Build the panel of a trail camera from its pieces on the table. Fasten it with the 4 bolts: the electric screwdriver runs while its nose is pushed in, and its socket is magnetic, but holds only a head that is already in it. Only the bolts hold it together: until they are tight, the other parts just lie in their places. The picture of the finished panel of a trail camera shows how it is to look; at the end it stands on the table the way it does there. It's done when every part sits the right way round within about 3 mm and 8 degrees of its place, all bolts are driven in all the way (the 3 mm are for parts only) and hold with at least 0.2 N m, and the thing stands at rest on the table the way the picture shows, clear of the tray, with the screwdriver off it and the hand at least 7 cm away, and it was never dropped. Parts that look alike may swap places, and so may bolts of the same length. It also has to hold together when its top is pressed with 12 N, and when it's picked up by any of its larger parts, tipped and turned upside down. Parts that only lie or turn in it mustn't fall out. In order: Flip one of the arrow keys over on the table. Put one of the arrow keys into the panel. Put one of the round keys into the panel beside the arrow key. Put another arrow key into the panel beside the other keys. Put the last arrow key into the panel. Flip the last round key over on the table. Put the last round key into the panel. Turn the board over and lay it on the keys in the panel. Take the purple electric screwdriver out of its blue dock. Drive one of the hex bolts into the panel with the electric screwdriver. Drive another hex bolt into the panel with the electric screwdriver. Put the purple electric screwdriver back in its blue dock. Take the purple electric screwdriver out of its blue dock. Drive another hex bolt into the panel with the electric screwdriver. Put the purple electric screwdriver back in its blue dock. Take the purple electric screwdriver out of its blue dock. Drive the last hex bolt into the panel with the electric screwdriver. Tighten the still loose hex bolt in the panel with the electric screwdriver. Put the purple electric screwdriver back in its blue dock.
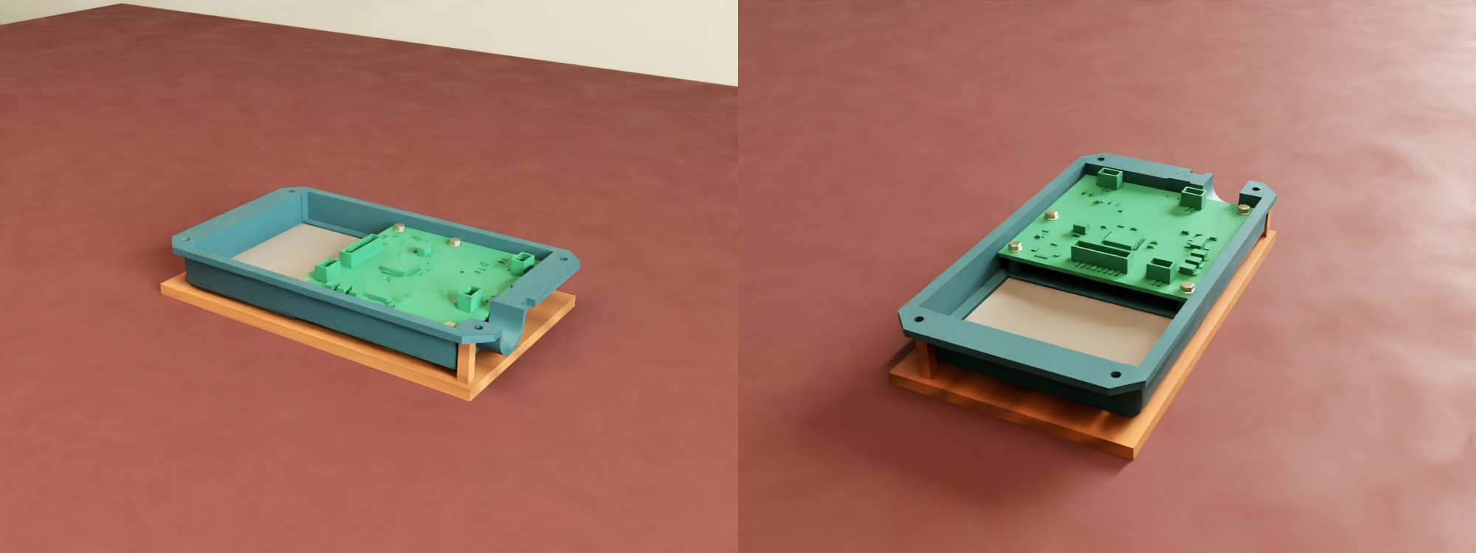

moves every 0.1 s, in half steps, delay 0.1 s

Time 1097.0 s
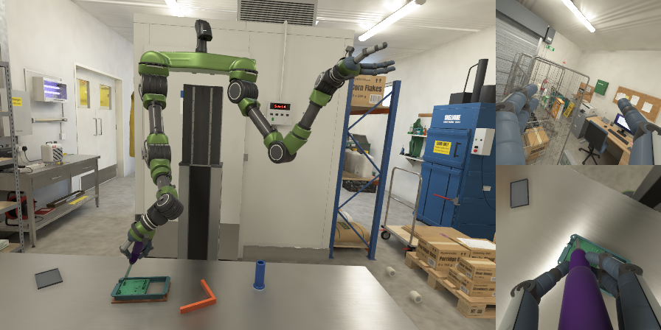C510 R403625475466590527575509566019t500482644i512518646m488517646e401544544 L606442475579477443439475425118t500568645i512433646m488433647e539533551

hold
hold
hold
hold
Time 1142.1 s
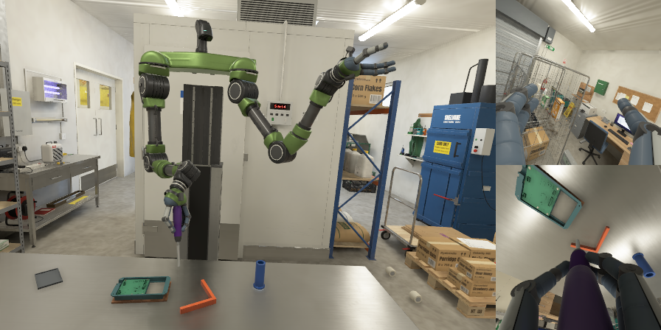C510 R440604490517593469565513575019t500482644i512518646m488516646e383560587 L607443475579477443439475425118t500568645i512433646m488433647e539533551

R616446515510462510500
R616446515510462510500
R618446513510462510500
R619446511510462510500
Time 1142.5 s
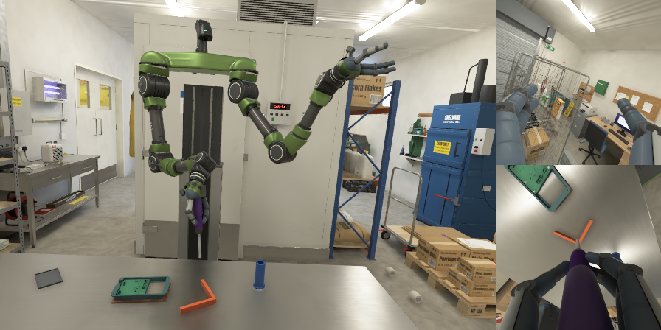C510 R459596492516596478547512588018t500482644i512518646m488516646e393558579 L607443475579477443439475425118t500568645i512433646m488433647e539533551

R617444510510462510500
R616444512510462510500
R615442513510462510500
R615442513510462510500
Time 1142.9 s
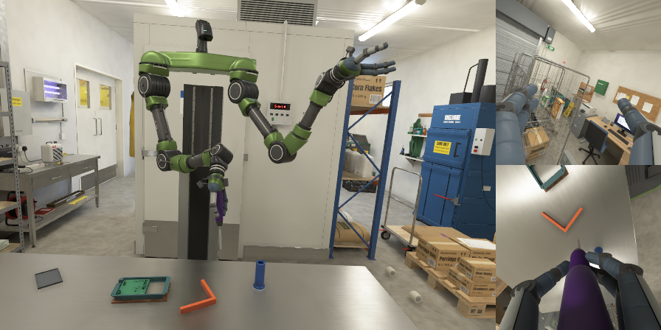C510 R478588494514598487526509596018t500482644i512518646m488516646e406554571 L607443475579477443439475425118t500568645i512433646m488433647e539533551

R615440513512462511500
R616440515512462511500
R616440512510462510500
R616442512510464510500
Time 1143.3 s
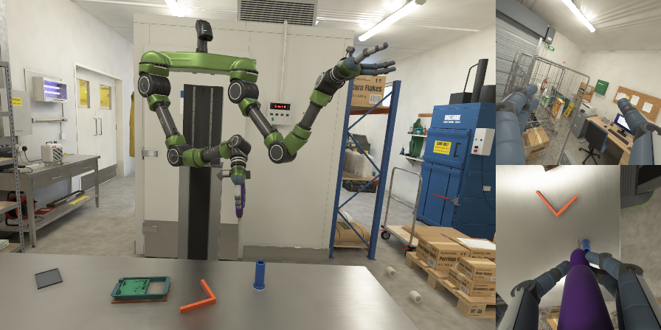C510 R497579496509600495504504600018t500482644i512518646m488516646e421545564 L607443475579477443439475425118t500568645i512433646m488433647e539533551

R607446510508466509500
R593452509508470506500
R571460508506476505500
R550470507505484504500
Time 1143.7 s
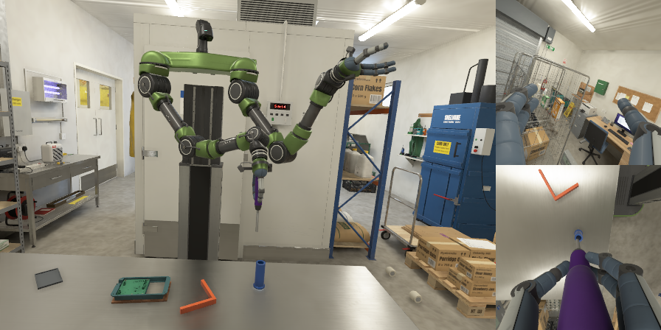C510 R515572497503600502486499599018t500482644i512518646m488516646e435533558 L607443475579477443439475425118t500568645i512433646m488433647e539533551

R530480507503490502500
hold
R503492502
hold
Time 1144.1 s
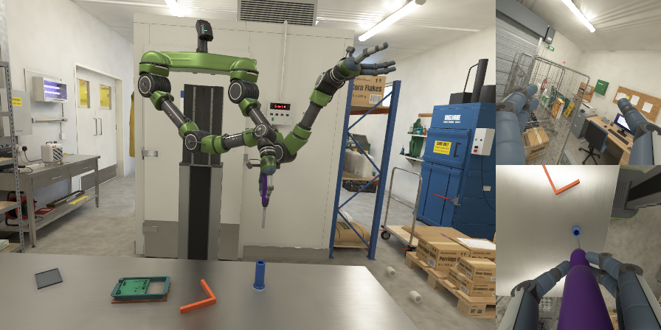C510 R520569498501600504480497598018t500482644i512518646m488516646e441527556 L607443475579477443439475425118t500568645i512433646m488433647e539533551

hold
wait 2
R498502503 L498502503
R498514503e502514497 L496514505e500518500
R496530502e502532497 L496532505e501534498
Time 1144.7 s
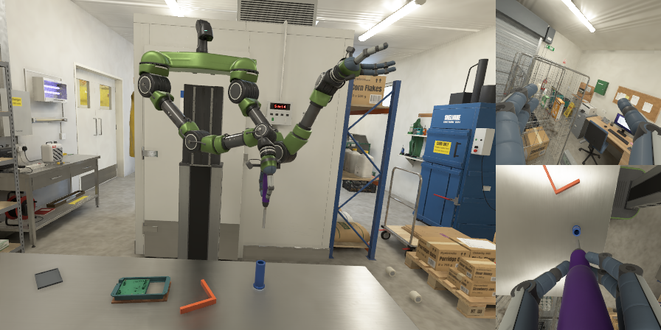C510 R520569498502600504480497598018t500482644i512518646m488516646e441527556 L607443475579477443439475425118t500568645i512433646m488433647e539533551

R496548502e502552497 L495550504e501552498
R496560502e502564497 L496562502e501566498
R499572502e504574498 L496572502e501576498
R498580503e504582498 L498580503e502584497
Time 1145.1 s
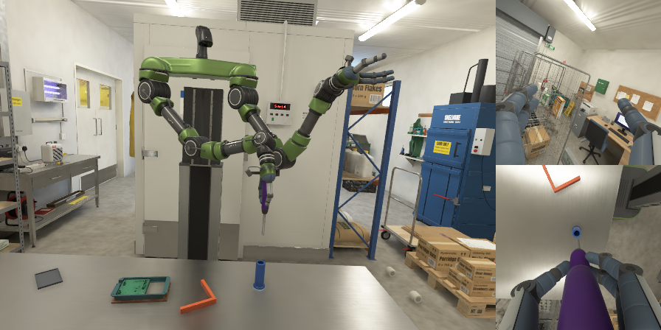C510 R520578498502600504480497598018t500482644i512518646m488516646e441534556 L607452475579477443439475425118t500568645i512433646m488433647e539540551

R498582503e505590496 L496582505e505590496
R498580503e505594496 L496582505e508590493
R499572502e508592496 L495574504e511588488
R499562502e509586494 L496564502e515580486
